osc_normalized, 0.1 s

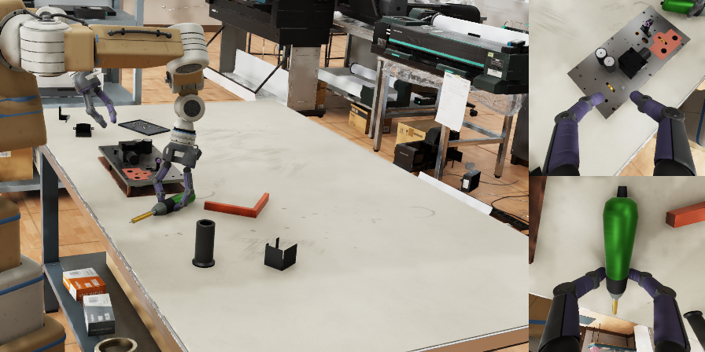R 378 -274 782, -26 -4 -97, 14 -99 0, 27, tips 0 -22 145, 0 22 146. L 488 89 887, 22 -51 -83, -92 -40 0, 38, tips 0 28 146, 0 -27 147. Base. Camera -827 -1481 1457, 75 58 -33, 63 -77 8

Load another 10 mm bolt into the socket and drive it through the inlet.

[0.000, 0.000, 0.012, 0.000, 0.000, 0.000, 0.81, 0.000, 0.000, 0.000, 0.000, 0.000, 0.000, 0.000, 0.000, 0.000, 0.000, 0.000, 0.000, 0.40, 0.000, 0.000, 0.000, 0.000, 0.000, 0.000, 0.000, 0.000, 0.000]
